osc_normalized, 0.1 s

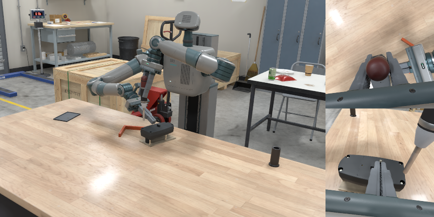R 555 117 105, 15 88 -45, 98 -18 -1, 2. L 612 93 257, 30 -11 -95, -35 -94 0, 33. Camera 1917 1129 730, -78 -54 -31, -58 81 3

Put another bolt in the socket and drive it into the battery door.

[-0.038, -0.074, 0.101, 0.141, -0.031, -0.009, 1.00, -0.031, -0.013, 0.122, 0.000, 0.000, 0.000, 0.76]
